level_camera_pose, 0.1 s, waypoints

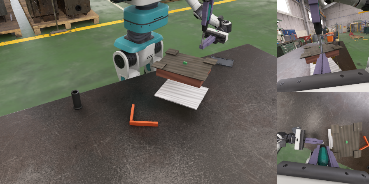R 346 451 1222, 1 100 -2, -69 -1 -72, 27. L 352 592 1231, -69 14 -71, -72 0 69, 1. Base. Camera 802, 0 59 81, 100 0 0
R587613556501600498431499428027 L588648558431514429428500569001 B500500500

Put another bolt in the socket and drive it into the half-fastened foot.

R587613556502600498431499428000 L588648558431514429428500569000
